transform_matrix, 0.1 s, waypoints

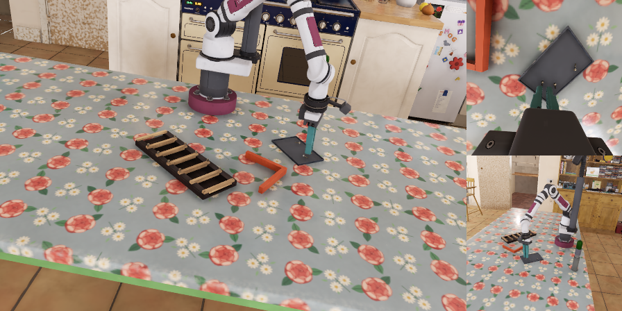R 265 338 35, -9 8 -99, -96 26 11, 8. Camera 1395 191 644, -86 -6 -51, -13 98 12
matrix: -0.269 -0.959 -0.089 0.265 -0.962 0.261 0.084 0.338 -0.057 0.108 -0.993 0.035; gripper: 0.008

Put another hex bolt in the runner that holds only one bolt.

matrix: -0.221 -0.956 -0.196 0.261 -0.962 0.180 0.205 0.338 -0.161 0.233 -0.959 0.035; gripper: 0.013
